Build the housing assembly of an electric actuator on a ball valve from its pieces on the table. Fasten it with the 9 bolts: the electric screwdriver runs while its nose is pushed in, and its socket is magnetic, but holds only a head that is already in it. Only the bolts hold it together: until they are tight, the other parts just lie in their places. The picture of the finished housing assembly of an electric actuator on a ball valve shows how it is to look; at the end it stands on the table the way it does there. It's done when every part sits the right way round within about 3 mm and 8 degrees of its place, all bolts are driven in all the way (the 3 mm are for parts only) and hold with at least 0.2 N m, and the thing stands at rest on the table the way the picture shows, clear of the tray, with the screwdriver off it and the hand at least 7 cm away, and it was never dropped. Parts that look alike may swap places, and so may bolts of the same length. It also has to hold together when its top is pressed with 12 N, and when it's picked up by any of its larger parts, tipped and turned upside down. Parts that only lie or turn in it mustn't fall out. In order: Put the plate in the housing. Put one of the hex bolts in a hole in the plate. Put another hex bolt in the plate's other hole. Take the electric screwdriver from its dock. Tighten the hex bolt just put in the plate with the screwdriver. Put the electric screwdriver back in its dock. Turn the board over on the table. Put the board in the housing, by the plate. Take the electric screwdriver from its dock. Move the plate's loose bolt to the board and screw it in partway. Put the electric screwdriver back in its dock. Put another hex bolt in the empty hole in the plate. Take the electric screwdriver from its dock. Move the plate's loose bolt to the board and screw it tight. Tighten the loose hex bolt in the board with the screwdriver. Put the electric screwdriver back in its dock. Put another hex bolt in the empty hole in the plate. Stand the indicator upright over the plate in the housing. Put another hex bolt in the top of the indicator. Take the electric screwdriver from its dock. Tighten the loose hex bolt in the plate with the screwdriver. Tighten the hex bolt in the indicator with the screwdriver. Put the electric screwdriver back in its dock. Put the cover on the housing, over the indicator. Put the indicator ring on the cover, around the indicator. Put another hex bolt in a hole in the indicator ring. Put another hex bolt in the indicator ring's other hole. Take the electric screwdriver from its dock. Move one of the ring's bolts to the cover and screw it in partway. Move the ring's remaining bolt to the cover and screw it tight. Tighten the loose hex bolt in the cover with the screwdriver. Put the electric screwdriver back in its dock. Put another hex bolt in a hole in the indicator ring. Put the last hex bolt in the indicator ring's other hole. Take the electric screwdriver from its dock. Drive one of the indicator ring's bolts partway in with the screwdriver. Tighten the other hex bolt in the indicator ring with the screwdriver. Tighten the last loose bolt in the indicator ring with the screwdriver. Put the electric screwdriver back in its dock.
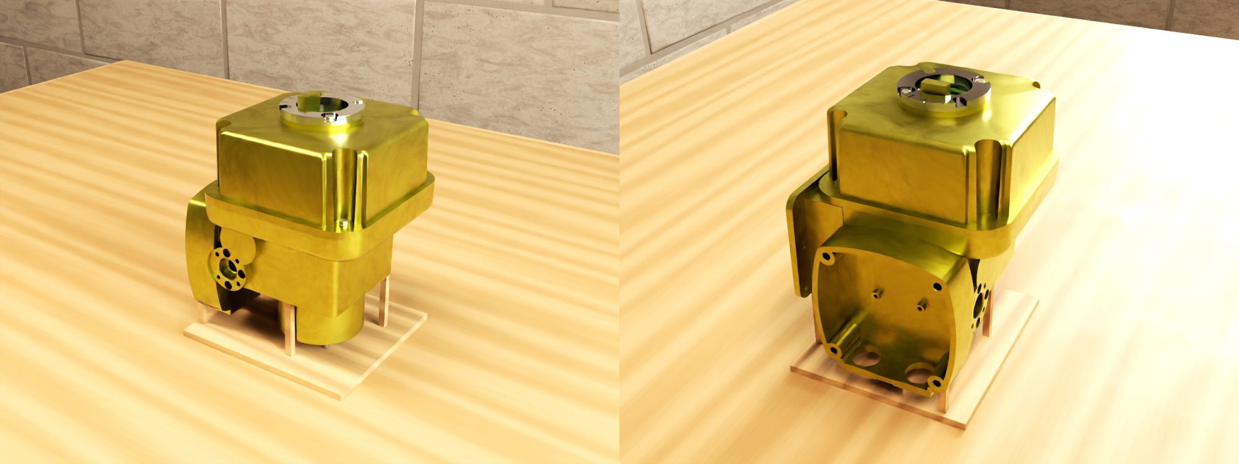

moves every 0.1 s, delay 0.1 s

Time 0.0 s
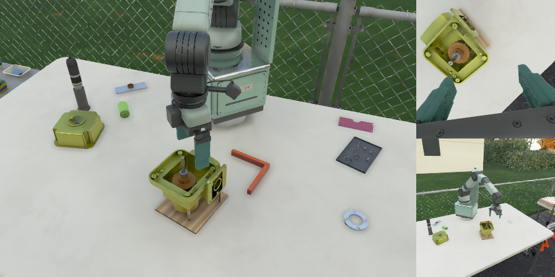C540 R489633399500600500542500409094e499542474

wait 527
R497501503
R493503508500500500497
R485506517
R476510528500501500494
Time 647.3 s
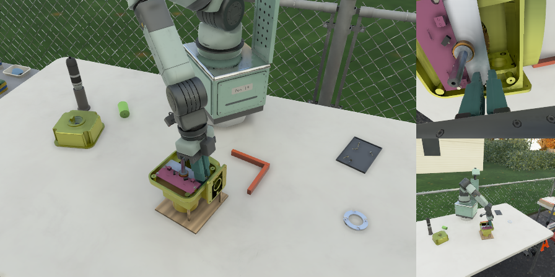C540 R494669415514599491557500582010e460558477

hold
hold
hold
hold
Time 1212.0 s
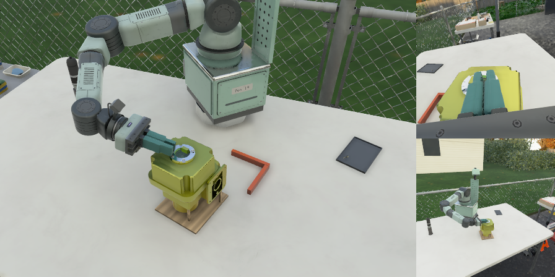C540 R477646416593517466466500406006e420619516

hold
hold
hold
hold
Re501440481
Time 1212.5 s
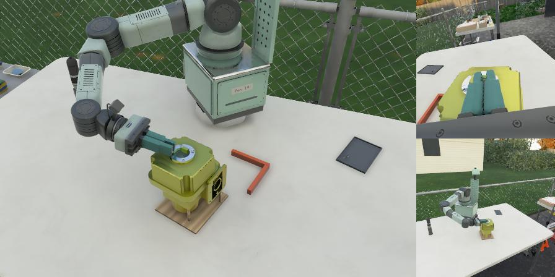C540 R477646417593515466466500406006e420620516

hold
hold
hold
hold
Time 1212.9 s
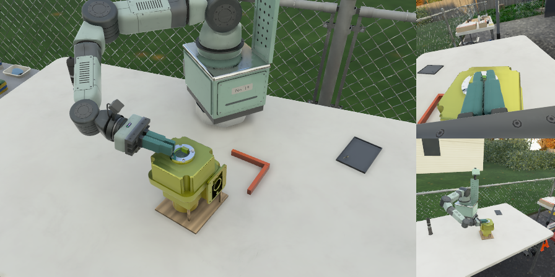C540 R477646417593515466466500406006e420605512

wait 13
R501499499
hold
R501499499500500500515
R500500499500500500504
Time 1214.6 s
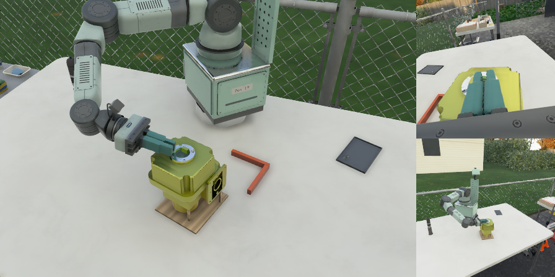C540 R477646416593515466466500406006e420605511

hold
hold
hold
hold
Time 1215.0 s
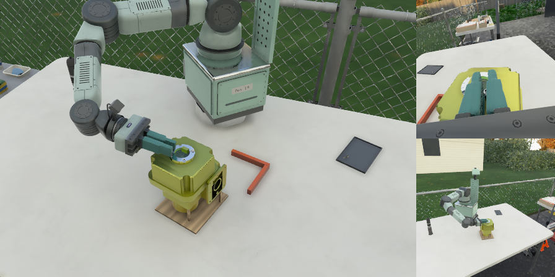C540 R477646416593515466466500406010e420605511

hold
hold
hold
hold
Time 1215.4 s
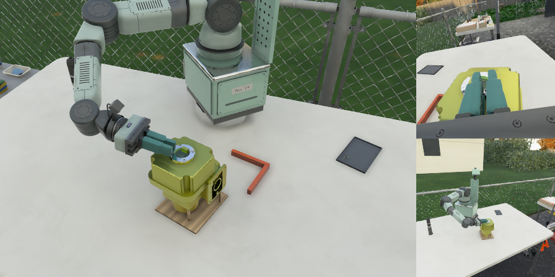C540 R477646416593515466466500406010e420605511

hold
hold
hold
hold
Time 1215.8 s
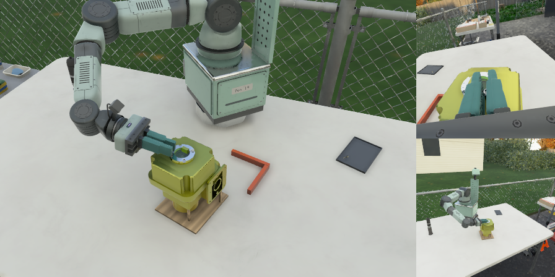C540 R477646416593515466466500406010e420605511

hold
hold
hold
hold
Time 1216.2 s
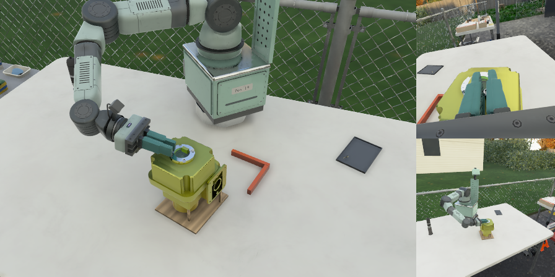C540 R477646416593515466466500406010e420605511

hold
hold
hold
hold
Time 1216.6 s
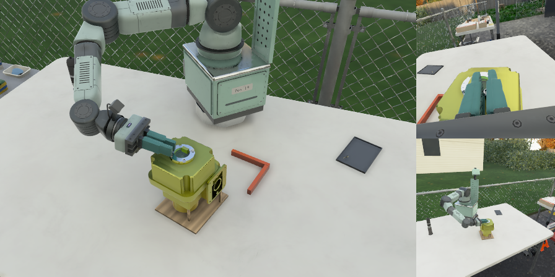C540 R477646416593515466466500406010e420605511

hold
hold
hold
hold
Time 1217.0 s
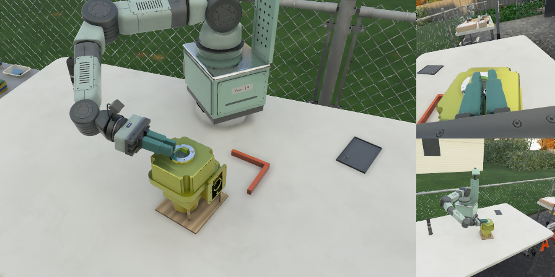C540 R477646416593515466466500406010e420605511

hold
hold
hold
hold
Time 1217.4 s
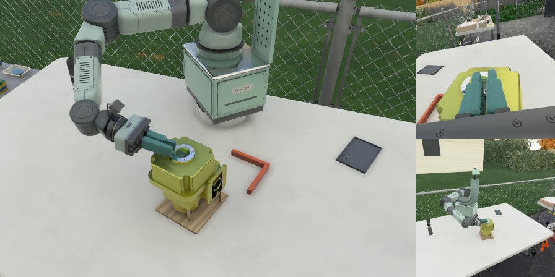C540 R477646416593515466466500406010e420605511

hold
hold
hold
hold
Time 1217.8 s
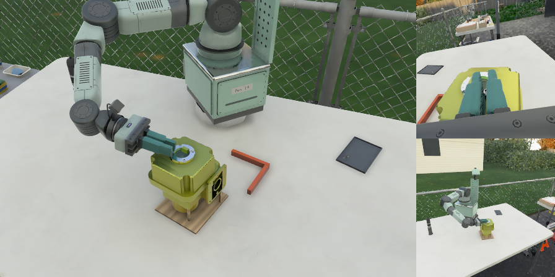C540 R477646416593515466466500406010e420605511

hold
hold
hold
hold
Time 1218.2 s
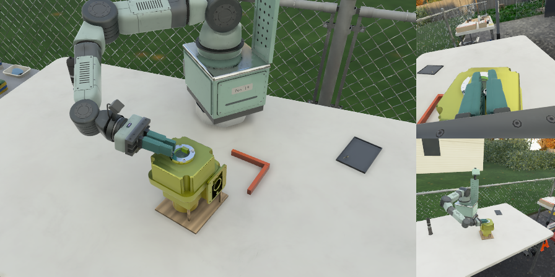C540 R477646416593515466466500406010e420605511

hold
hold
hold
hold
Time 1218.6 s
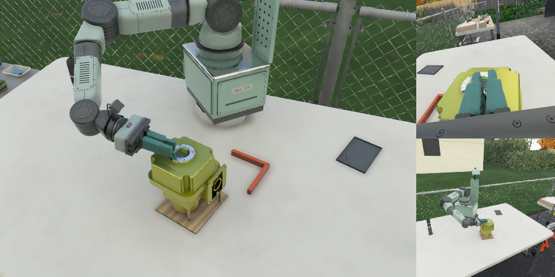C540 R477646416593515466466500406010e420605511

hold
hold
hold
hold
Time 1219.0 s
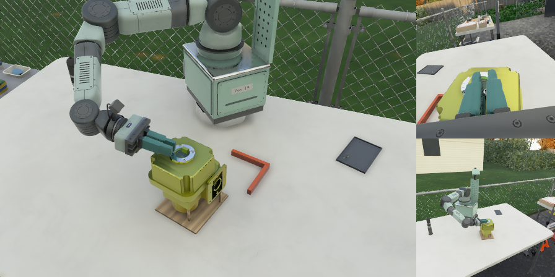C540 R477646416593515466466500406010e420605511

hold
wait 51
R500496500
R500491500
R502482501501500501500
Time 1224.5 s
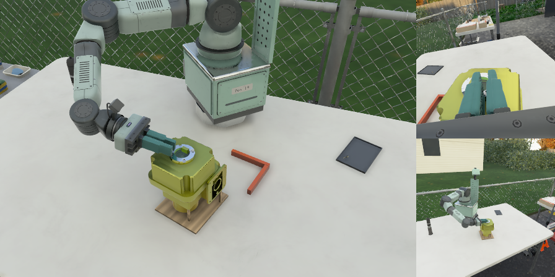C540 R477644416593515466466500406010e420605511

R507475503501498503505
R519474507502496506500
R532480512503495509503
R543489517503495511500e507463498
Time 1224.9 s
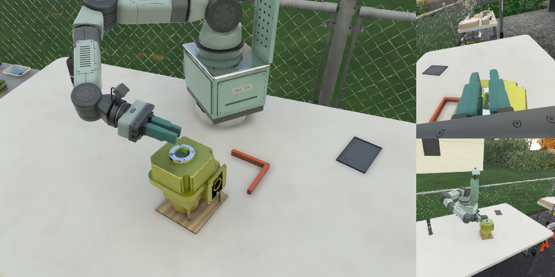C540 R483635418593522470469500405015e421595512

R548498520503494511500
R552503521503494511500
R552504520503494511500e515468487
R552504520502494512500
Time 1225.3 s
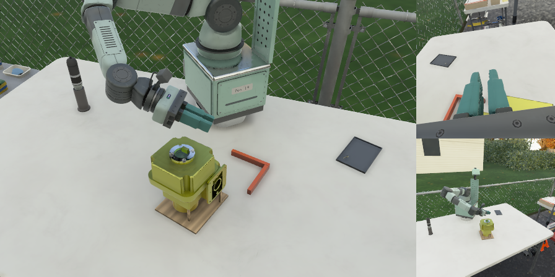C540 R503634426590538479477500403013e425580510

R550503520502494512503
R550502521502494512500e525467481
R549501522502494511504
R550501521501494511500
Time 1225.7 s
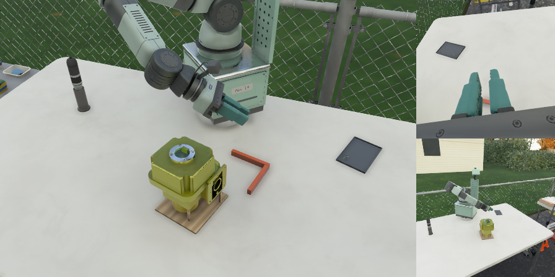C540 R524636434584553488485500401017e434566502

R551501521501494511500
R550502520501495511500
R551501521501494512503
R551501520501494512500
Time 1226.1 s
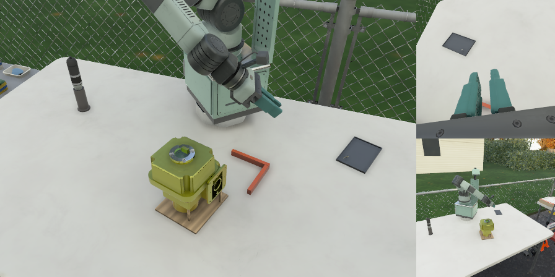C540 R546636443575566495494500400020e450552493

R550501519500494511500
R551502520500494511500
R548503519499495511500e563478492
R549502519499494512500
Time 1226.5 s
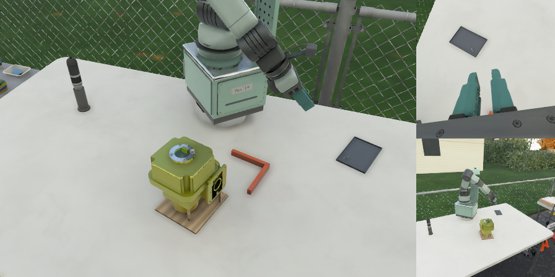C540 R567637451563578502502500400020e475539485

R551501519499494512503
R547505517499494511500
R543510515498494511500
R527509509499496508500e534503497
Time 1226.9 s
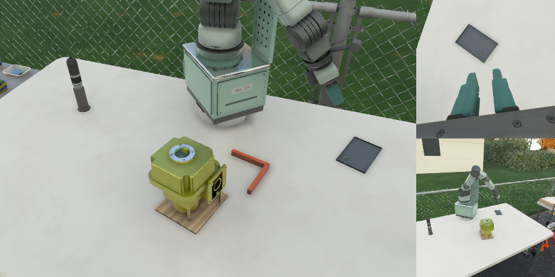C540 R587639458549587506511500401023e504532485

R513504505e506507491
Re488509488
R500500500e486508489
Re485510488
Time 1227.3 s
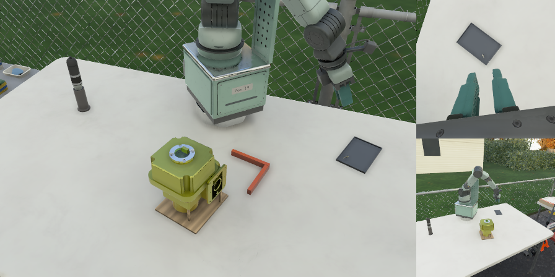C540 R592641460544590506513500401023e511534482

Re485511487
R507506503499499502500e501510489
R519517508499497506500
R525530511498495510500
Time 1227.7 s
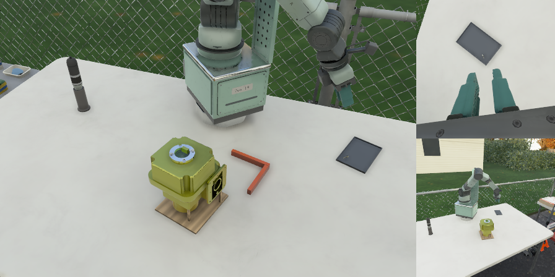C540 R594642461542591506514500401023e507538478

R523539511498494512500
R519546508497494512500
R515550506497494511500e552526493
R513551505497494511500
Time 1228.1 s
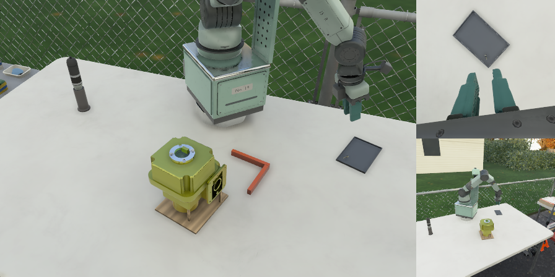C540 R603660465526596506523500403023e529544475

R513553506497494511500
R513552506496494511500
R512549505496495510500
R512544504496495509500
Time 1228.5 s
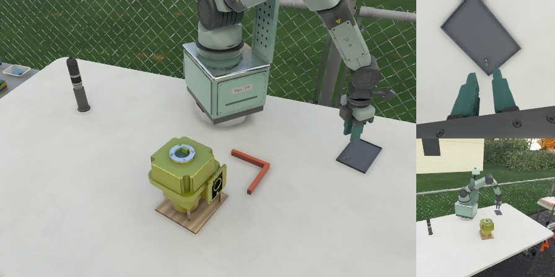C540 R608681467510599504531500405023e549558473

R510537503497496507500e529531503
R507527502497498505500e516526498
R503519501
R502510501
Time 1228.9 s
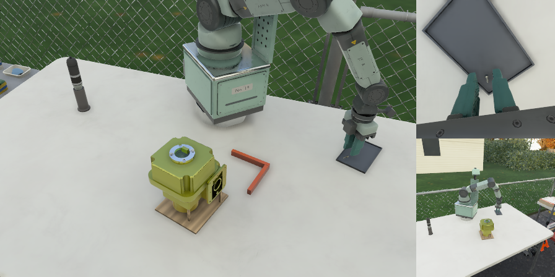C540 R612696468500600500535500406023e562571474

R500504500500499500500
hold
hold
hold
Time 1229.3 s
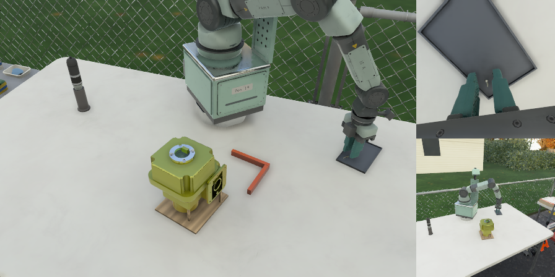C540 R612697468500600500536500407023e563573474

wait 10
R500501500500500500503
R501501500500501500500
R501502500500502500492
R501504500500503500500
R501505499500503500487
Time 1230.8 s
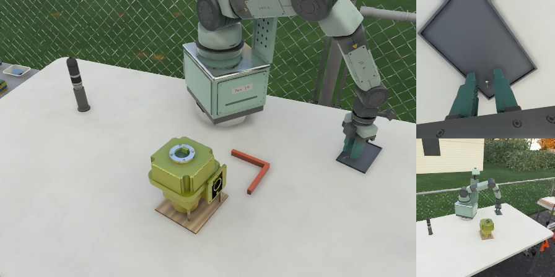C540 R612698468500600500535500406026e564573474

R501505499500503500500
R501504500e499504497
R500503501
R500503500
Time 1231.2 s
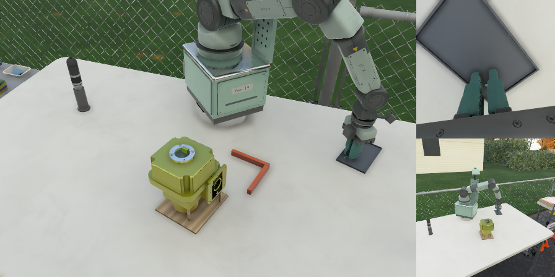C540 R613700468500600500531500405013e564575473

R500503500e498504497
R500503500
R500503500
hold
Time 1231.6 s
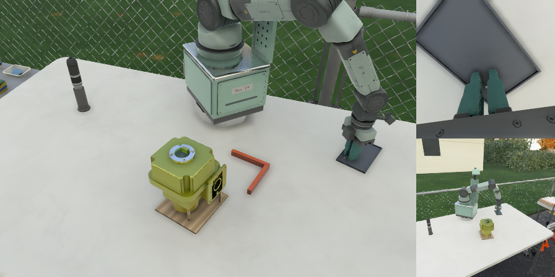C540 R612701468500600500531500405013e564577472

R500500500
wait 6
R500500500500500500487
hold
hold
hold
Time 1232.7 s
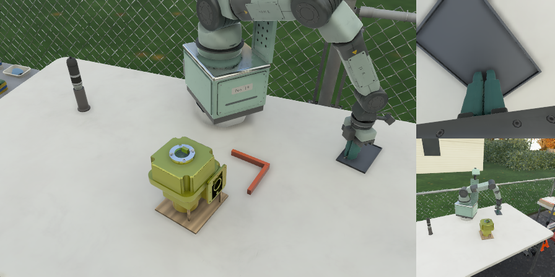C540 R613701468500600500531500405006e564577472

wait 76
R500496500
R500489500e499490504
R497477499501499498500e493477506
R493464498502497495500e483465506
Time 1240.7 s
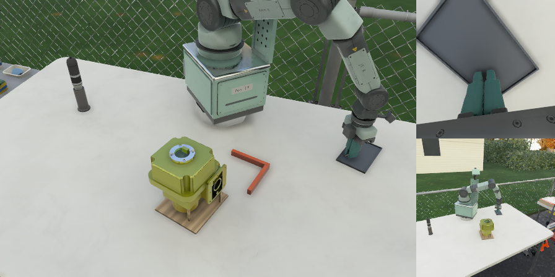C540 R612698468500600500532500405006e564575473

R489455497503496492500
R487450496504495490500
R485449495505495489500
R483449493505494489500
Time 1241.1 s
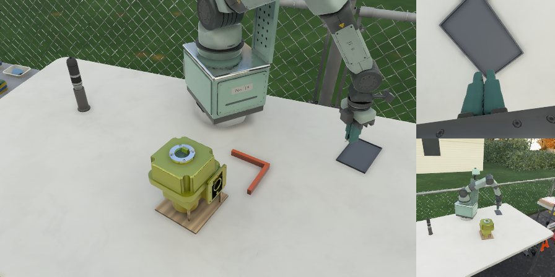C540 R608679467512599504537499407006e552560473

R479455492505495490500
R474462489506496490500
R467471487506497490500e432496485
R460478485506498489500
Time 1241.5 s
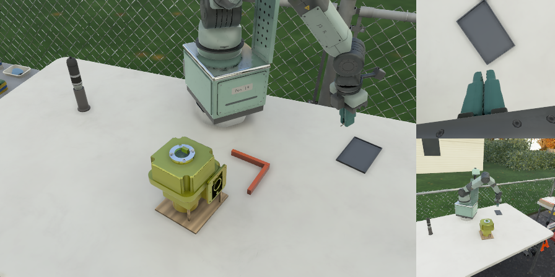C540 R598661463526596512543500410006e528550470

R454485484506500489500
R451491482506501489500
R450493481506502490500
R450492480505503490500e426523503
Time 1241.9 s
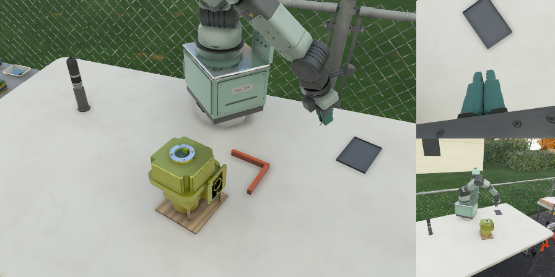C540 R579655456541589519543500410006e498552466

R452491480505505490500
R450492480505507489500
R452492481504508489500
R451492480504509489500e441526524
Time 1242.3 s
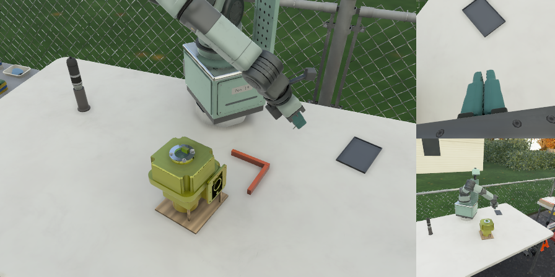C540 R558652448556580521535500406006e468561470

R452492480504511489500
R451493479503513489500
R453493480503514489500e457525532
R451493480502515489500
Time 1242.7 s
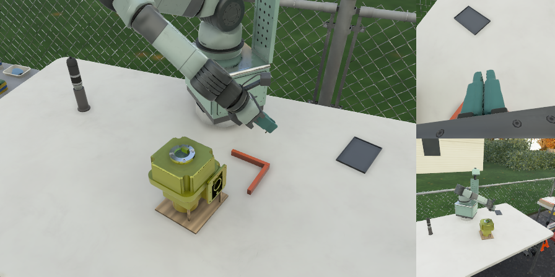C540 R538648440571569514519500402006e446571481

R452493479501516489500
R454493478501517489500e469525534
R455493478500516489500
R453493479499516489500
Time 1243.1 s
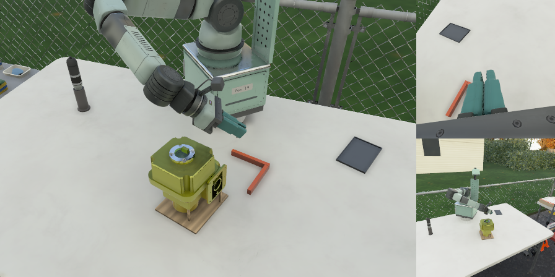C540 R518645431582557497496500400006e431581496

R453492479499516489500e480525531
R458493481498515490500
R462494483498513492500
R468495485498510494500
